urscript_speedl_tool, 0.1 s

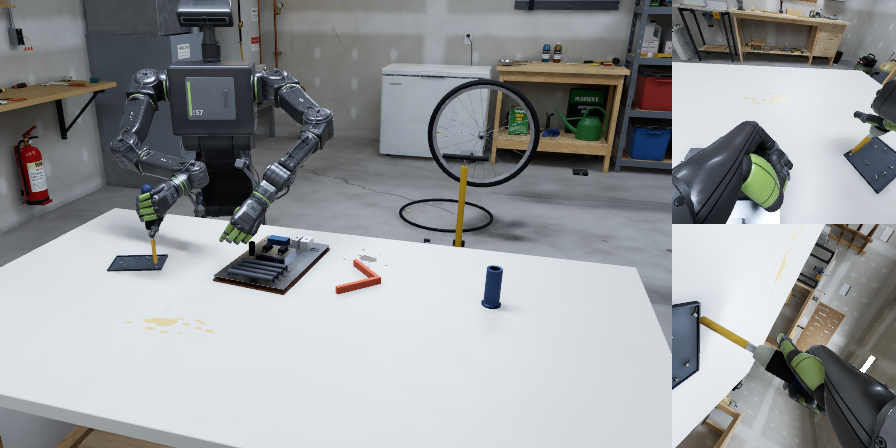R -551 555 1486, -94 26 -23, 26 8 -96, 0, tips 65 97 77, 21 31 75, 5 28 63, -11 28 59, -27 38 70. L -304 619 1489, -62 77 14, 11 -10 99, 0, tips 21 -44 80, 17 -47 124, 6 -44 74, -10 -40 66, -22 -38 60. Base. Camera 1476, 0 36 93, 100 0 0

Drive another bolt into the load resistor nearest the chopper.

speedl(in_tool([0.024, 0.005, 0.005, 0.00, 0.00, 0.00]), a=5) # right
rq_move(254) # right
set_thumb([0.000, 0.000, 0.000]) # right
set_index([0.000, 0.000, 0.000]) # right
set_middle([0.000, 0.000, 0.000]) # right
set_ring([0.000, 0.000, 0.000]) # right
set_little([0.000, 0.000, 0.000]) # right
speedl(in_tool([0.000, 0.000, 0.000, 0.00, 0.00, 0.00]), a=5) # left
rq_move(255) # left
set_thumb([0.000, 0.000, 0.000]) # left
set_index([0.000, 0.000, 0.000]) # left
set_middle([0.000, 0.000, 0.000]) # left
set_ring([0.000, 0.000, 0.000]) # left
set_little([0.000, 0.000, 0.000]) # left
set_base([0.000, 0.000, 0.00])
